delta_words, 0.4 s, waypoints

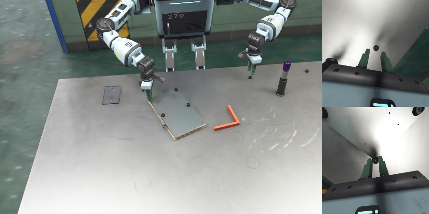R -153 1223 1308, 0 100 0, -16 0 -99, 18. L 418 1229 1470, -1 100 -1, -19 1 98, 32. Base. Camera 1287, -5 71 70, 100 8 0

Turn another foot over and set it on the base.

R right 5 down 5 near 2 close 2 B500500500
